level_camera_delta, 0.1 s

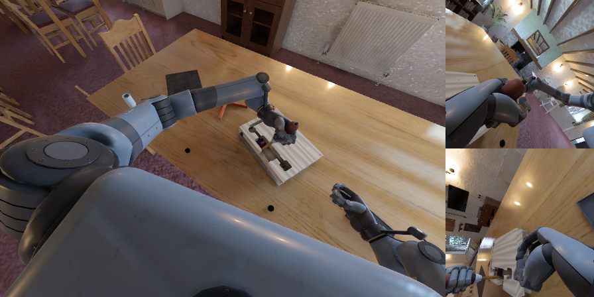R 378 528 123, -75 -1 66, 54 56 62, 0, tips 18 39 107, 24 50 109, 6 43 72, -13 41 64. L 202 428 234, -13 5 -99, -98 -18 12, 0, tips 38 -59 105, 24 -37 70, 6 -36 69, -12 -33 63. Base. Head 21 62. Camera 648, 0 88 47, 100 0 0

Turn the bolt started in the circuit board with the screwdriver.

R500500500t500500500i500500500m500500499r500500500 L500504500501500500500t499497498i498493487m503489491r502489489 B500500500
